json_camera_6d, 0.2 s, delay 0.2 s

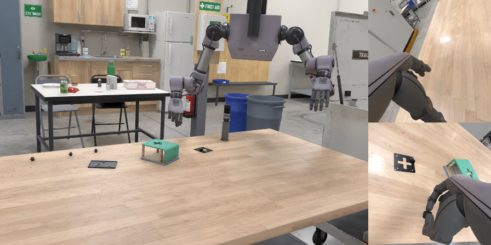R -36 11 1967, -11 91 41, 10 42 -90, 0, tips 15 35 108, 21 54 110, 5 44 68, -12 41 61, -27 38 55. L 611 -77 1731, -6 97 23, 41 -19 89, 96, tips 15 12 123, 26 -105 124, 5 -106 125, -16 -106 122, -40 -102 103. Base. Camera 560, 6 -97 -23
{"right": {"position": [-0.036, 0.011, 1.967], "rotation": [0.988, 0.061, 0.140, 0.102, 0.418, -0.902], "gripper": 0.000, "thumb": [0.015, 0.035, 0.108], "index": [0.021, 0.054, 0.110], "middle": [0.005, 0.044, 0.068], "ring": [-0.012, 0.041, 0.061], "little": [-0.027, 0.038, 0.055]}, "left": {"position": [0.611, -0.077, 1.731], "rotation": [-0.909, -0.145, 0.391, 0.413, -0.187, 0.891], "gripper": 0.096, "thumb": [0.015, 0.012, 0.123], "index": [0.026, -0.105, 0.124], "middle": [0.005, -0.106, 0.125], "ring": [-0.016, -0.106, 0.122], "little": [-0.040, -0.102, 0.103]}, "base": [0.000, 0.000, 0.000]}

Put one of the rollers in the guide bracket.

{"right": {"position": [-0.064, -0.015, 1.957], "rotation": [0.988, 0.080, 0.129, 0.072, 0.500, -0.863], "gripper": 0.000, "thumb": [0.016, 0.038, 0.107], "index": [0.022, 0.051, 0.108], "middle": [0.005, 0.044, 0.069], "ring": [-0.011, 0.041, 0.062], "little": [-0.027, 0.038, 0.055]}, "left": {"position": [0.612, -0.077, 1.731], "rotation": [-0.909, -0.145, 0.391, 0.413, -0.187, 0.891], "gripper": 0.096, "thumb": [0.015, 0.012, 0.123], "index": [0.026, -0.105, 0.124], "middle": [0.005, -0.106, 0.125], "ring": [-0.016, -0.106, 0.122], "little": [-0.040, -0.102, 0.103]}, "base": [0.000, 0.000, 0.000]}
